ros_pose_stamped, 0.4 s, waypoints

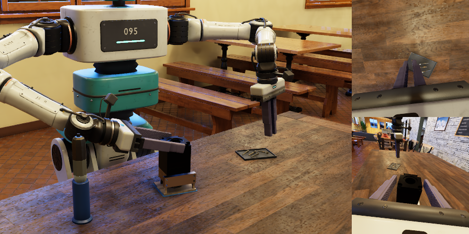R 474 -50 893, 19 95 -26, 98 -20 0, 84. L 439 355 845, 6 12 -99, 21 -97 -10, 14. Base. Camera 1440 -697 1311, -79 54 -29, 56 83 2
right_pose: {position: {x: 0.4738, y: -0.0502, z: 0.8926}, orientation: {x: -0.615, y: -0.503, z: -0.471, w: 0.384}}
right_gripper: {position: 0.0843}
left_pose: {position: {x: 0.4392, y: 0.3553, z: 0.8453}, orientation: {x: -0.992, y: -0.105, z: -0.038, w: 0.055}}
left_gripper: {position: 0.0142}
base: {forward: 0.0000, left: 0.0000, turn_left: 0.000}

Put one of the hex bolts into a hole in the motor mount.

right_pose: {position: {x: 0.4726, y: -0.0501, z: 0.9588}, orientation: {x: -0.541, y: -0.579, z: -0.501, w: 0.347}}
right_gripper: {position: 0.0523}
left_pose: {position: {x: 0.4393, y: 0.3552, z: 0.7976}, orientation: {x: -0.992, y: -0.105, z: -0.039, w: 0.055}}
